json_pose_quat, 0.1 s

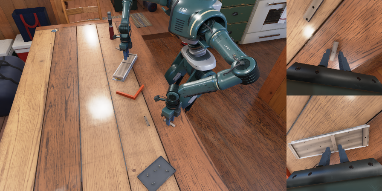R 399 -176 78, 0 1 -100, -51 -86 -1, 25. L 284 415 19, 0 0 -100, -83 -55 0, 28. Base. Camera 585 992 822, -18 -70 -69, -97 26 0
{"right": {"position": [0.399, -0.176, 0.078], "rotation": [0.003, -0.964, 0.266, -0.001], "gripper": 0.025}, "left": {"position": [0.284, 0.415, 0.019], "rotation": [0.000, 0.881, -0.473, -0.002], "gripper": 0.028}, "base": [0.000, 0.000, 0.000]}

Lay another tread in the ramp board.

{"right": {"position": [0.399, -0.176, 0.077], "rotation": [0.003, -0.964, 0.267, -0.002]}, "left": {"position": [0.284, 0.416, 0.014], "gripper": 0.027}}
